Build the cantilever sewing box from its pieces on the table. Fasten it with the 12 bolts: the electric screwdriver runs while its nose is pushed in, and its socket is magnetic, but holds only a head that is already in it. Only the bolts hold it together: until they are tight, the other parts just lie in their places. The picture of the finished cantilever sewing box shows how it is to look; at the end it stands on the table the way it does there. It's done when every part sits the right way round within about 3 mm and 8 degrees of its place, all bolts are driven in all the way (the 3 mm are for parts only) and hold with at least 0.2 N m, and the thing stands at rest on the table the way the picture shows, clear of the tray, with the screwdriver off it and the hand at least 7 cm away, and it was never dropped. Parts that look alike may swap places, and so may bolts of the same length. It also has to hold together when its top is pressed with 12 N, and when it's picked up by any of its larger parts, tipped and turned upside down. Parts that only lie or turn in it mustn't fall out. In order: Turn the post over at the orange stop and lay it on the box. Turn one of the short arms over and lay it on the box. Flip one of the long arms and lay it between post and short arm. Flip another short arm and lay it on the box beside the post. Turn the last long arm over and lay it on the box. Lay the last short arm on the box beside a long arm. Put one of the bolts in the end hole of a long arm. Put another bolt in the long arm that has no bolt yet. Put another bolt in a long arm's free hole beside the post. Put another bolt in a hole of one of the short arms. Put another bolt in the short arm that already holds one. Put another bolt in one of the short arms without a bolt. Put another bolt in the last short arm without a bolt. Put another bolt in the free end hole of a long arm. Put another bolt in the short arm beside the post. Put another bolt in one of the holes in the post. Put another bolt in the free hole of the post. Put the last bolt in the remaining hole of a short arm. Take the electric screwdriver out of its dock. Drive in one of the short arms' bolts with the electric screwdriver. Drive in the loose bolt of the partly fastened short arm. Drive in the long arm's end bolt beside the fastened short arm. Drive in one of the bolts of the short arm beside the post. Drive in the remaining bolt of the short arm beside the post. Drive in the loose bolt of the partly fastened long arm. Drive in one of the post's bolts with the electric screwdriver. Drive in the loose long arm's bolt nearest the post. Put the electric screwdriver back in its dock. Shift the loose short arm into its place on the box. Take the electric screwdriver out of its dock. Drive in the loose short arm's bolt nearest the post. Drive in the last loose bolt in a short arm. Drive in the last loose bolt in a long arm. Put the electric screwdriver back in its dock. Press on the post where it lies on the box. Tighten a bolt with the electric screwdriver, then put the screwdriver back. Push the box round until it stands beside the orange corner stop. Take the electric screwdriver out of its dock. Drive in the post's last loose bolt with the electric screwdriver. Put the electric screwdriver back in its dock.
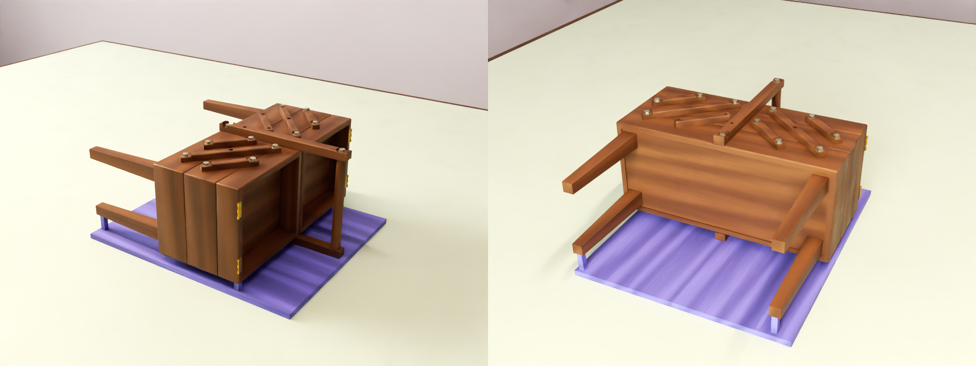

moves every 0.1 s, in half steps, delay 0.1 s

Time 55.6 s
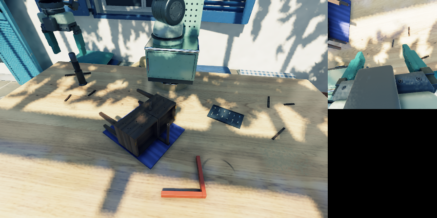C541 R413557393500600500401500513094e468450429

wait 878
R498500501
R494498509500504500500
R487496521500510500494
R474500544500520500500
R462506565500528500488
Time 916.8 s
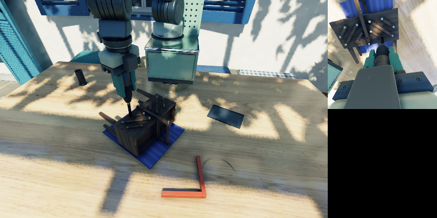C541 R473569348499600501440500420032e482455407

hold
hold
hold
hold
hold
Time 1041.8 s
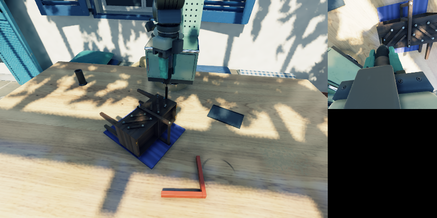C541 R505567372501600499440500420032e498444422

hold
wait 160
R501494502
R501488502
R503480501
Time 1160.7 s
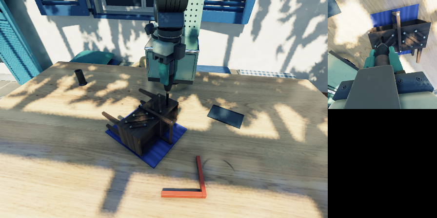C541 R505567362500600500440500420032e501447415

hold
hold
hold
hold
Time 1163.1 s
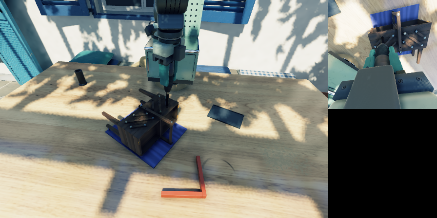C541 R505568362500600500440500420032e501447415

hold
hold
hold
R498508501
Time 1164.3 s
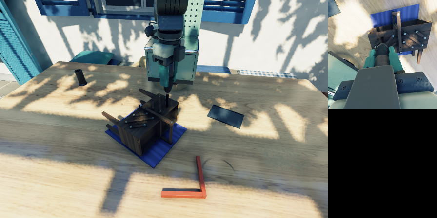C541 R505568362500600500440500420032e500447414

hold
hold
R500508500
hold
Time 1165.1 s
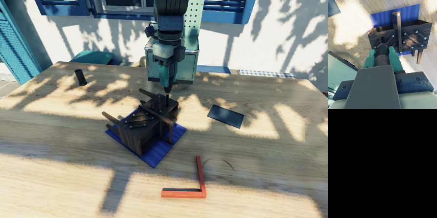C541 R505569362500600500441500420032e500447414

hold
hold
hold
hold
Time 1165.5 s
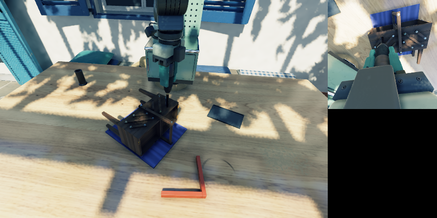C541 R505569362500600500440500420032e500447414

hold
R498508501
hold
hold
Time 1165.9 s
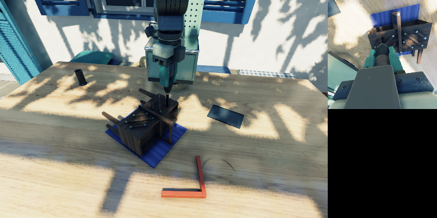C541 R505569362500600500441500420032e500447414

hold
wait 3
R500506500
hold
hold
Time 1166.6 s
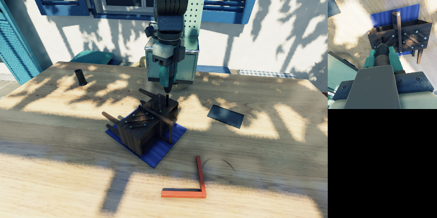C541 R505568362500600500440500420032e500447414

hold
hold
hold
Re487504495
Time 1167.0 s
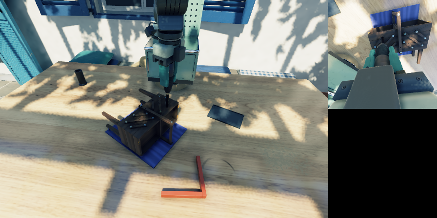C541 R505568362500600500440500420032e500447414

hold
R498508501
hold
R498498501
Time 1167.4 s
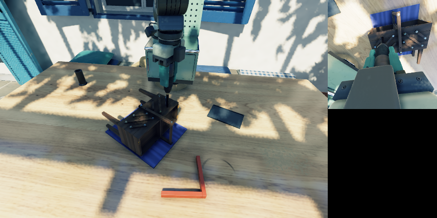C541 R505569362500600500440500420032e499448414

R499464503
R501438504
R500446510
R500476522
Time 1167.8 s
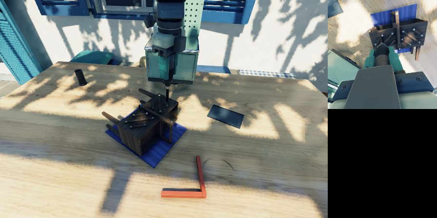C541 R505560363500600500440500420032e499445419

R500494539
R500496546
R501494540
R500496529
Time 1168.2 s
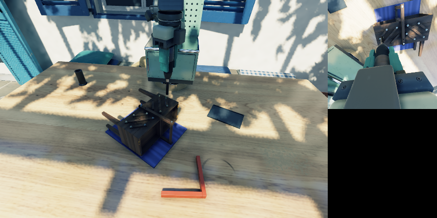C541 R505559370500600500440500420032e501442426

hold
hold
hold
R500498500
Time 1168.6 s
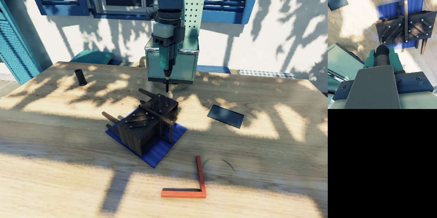C541 R505559373500600500440500420032e501441429

hold
hold
hold
hold
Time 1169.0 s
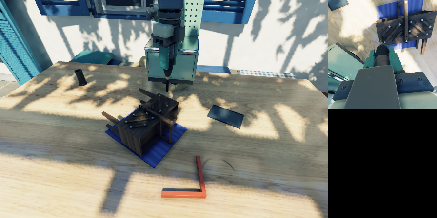C541 R505559373500600500440500420032e501441429

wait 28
R500500500
R499506503
R498516504
R496524505
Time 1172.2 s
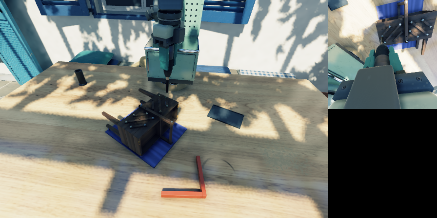C541 R505560373500600500440500420032e501441429

R495526503
R497520502
R498512501
R500506500
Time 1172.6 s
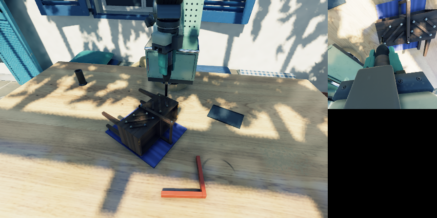C541 R504565374500600500440500420032e500443425

R500504500
hold
R500500500
hold
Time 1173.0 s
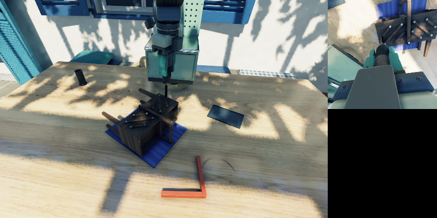C541 R504566374500600500440500420032e500443424

hold
hold
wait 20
R500502500
R500506500
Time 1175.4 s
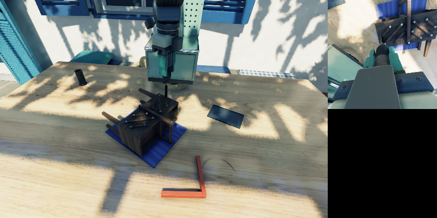C541 R504566374500600500440500420032e500443424

R500508500
R500508500
hold
hold
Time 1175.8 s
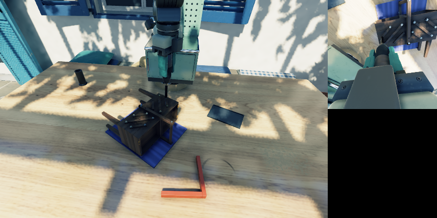C541 R504566374500600500440500420032e500443424

R501506502
hold
R500506500
hold
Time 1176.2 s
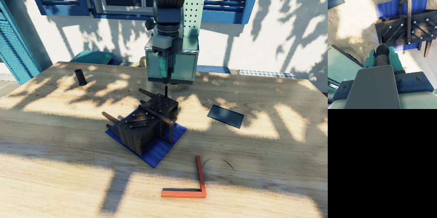C541 R504567374500600500440500420032e500443424

R498506501
hold
R500506500
R500506500
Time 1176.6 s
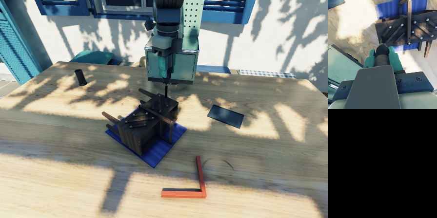C541 R504567374500600500440500420032e500443423

hold
hold
hold
hold
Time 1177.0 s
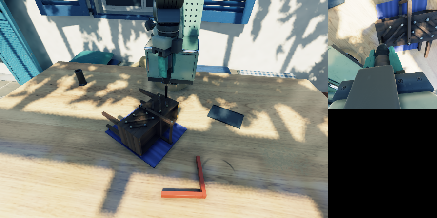C541 R504567374500600500440500420032e500444423

hold
hold
hold
hold
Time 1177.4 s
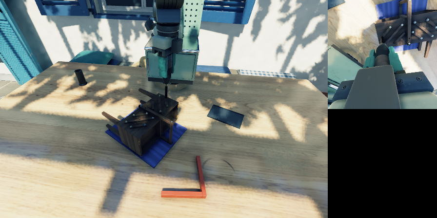C541 R504567374500600500440500420032e500444423

R500506500
R500508500
hold
hold
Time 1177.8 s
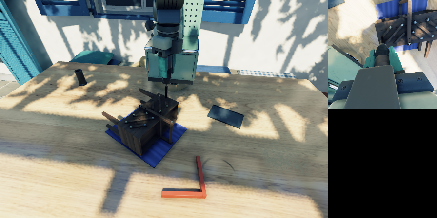C541 R504567374500600500440500420032e500444423

hold
hold
R499508503
hold
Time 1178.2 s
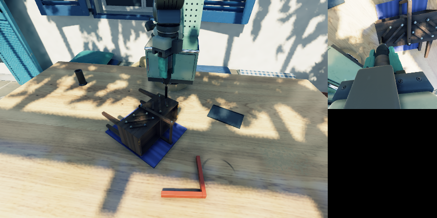C541 R504567374500600500440500420032e500444423

R500506500
R500506500
hold
hold
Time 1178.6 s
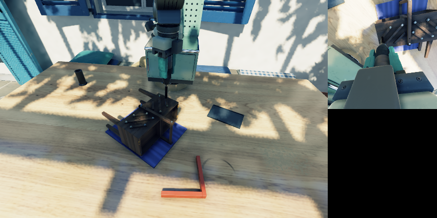C541 R504568374500600500440500420032e500444423

hold
R498508501
hold
hold
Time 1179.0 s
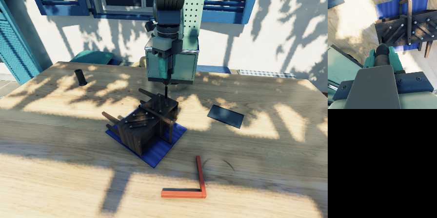C541 R504568374500600500440500420032e500444422

hold
hold
R501508502
hold
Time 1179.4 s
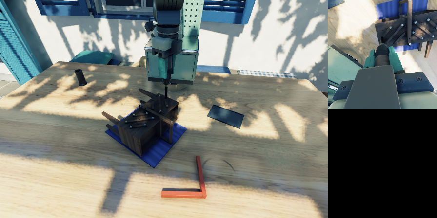C541 R504568374500600500440500420032e500444422

hold
hold
hold
hold
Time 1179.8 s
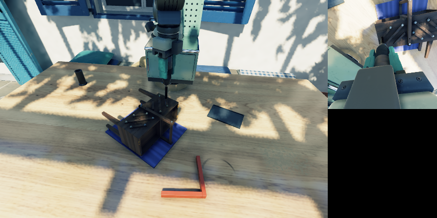C541 R504568374500600500440500420032e500444422

R498508501
hold
hold
hold
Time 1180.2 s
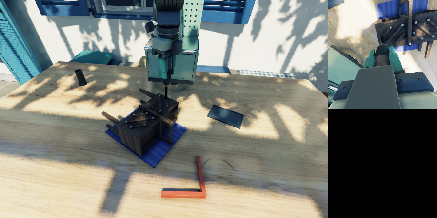C541 R504568374500600500440500420032e500444422

hold
R500508500
hold
hold
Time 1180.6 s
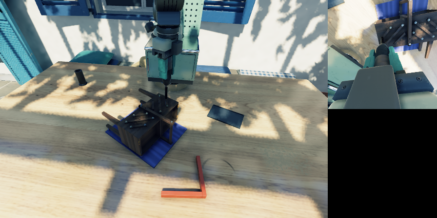C541 R504568374500600500440500420032e500444422

hold
hold
hold
hold
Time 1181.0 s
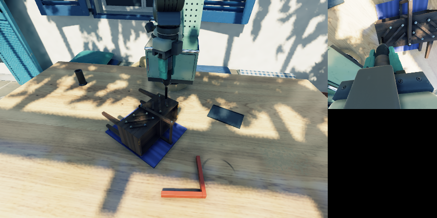C541 R504569374500600500440500420032e500444422

R498508501
hold
hold
hold
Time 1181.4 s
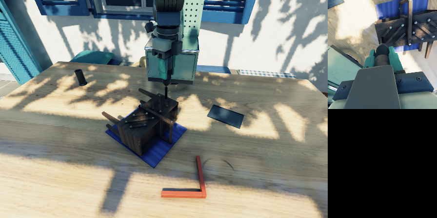C541 R504569374500600500440500420032e499444422

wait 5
R501506502
hold
hold
hold
hold
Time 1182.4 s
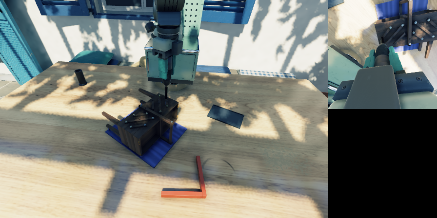C541 R504568374500600500440500420032e500444422

hold
hold
hold
hold
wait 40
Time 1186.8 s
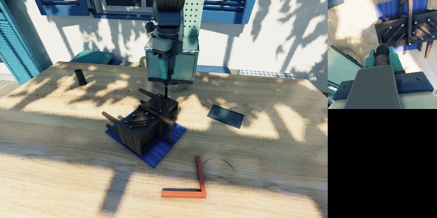C541 R504568374500600500440500420032e500444422

hold
hold
hold
hold
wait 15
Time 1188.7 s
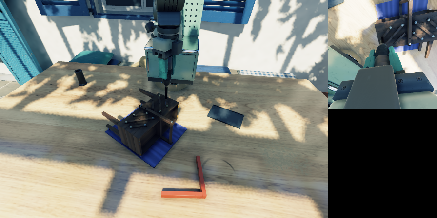C541 R504568374500600500440500420032e500444422

hold
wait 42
R498492501
R498456501
R497436502
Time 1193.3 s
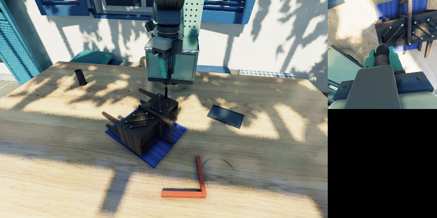C541 R504567374500600500440500420032e500444423

R493452504
R486482507
R478496510
R475496510
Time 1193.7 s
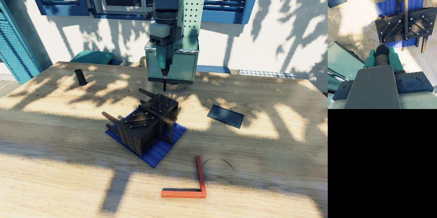C541 R502559375500600500440500420032e501441431

R478494507
R485496506
hold
hold
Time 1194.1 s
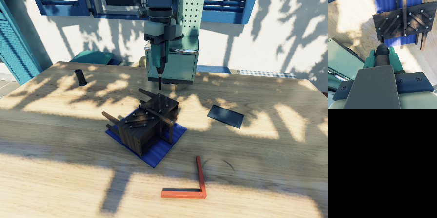C541 R498559377500600500440500420032e500441432

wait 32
R500500500
R498506501
R497516502
R497524502
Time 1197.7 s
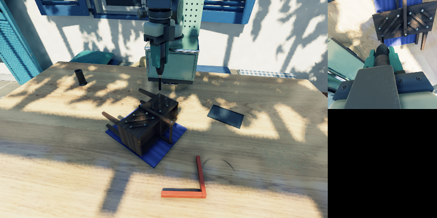C541 R498560377500600500440500420032e500441432

R497528502
R497522502
R498514501
R500506500
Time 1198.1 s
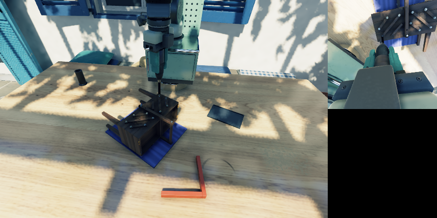C541 R497565377500600500440500420032e499442428

R500504500
R500502500
hold
hold
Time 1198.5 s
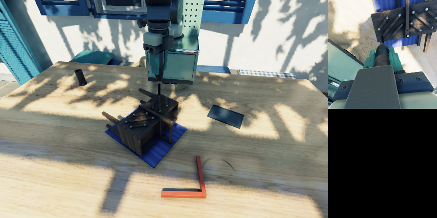C541 R497566377500600500440500420032e498442427

hold
hold
hold
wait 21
R500502500
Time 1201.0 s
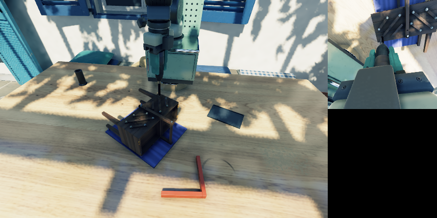C541 R497566377500600500440500420032e498442427

R500506500
R500508500
R500510500
R500508500
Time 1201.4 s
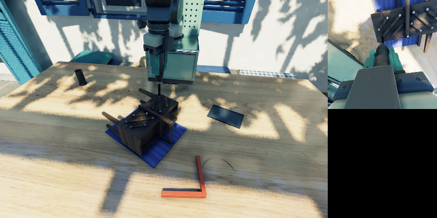C541 R497567377500600500440500420032e498443426

hold
hold
R500506500
hold
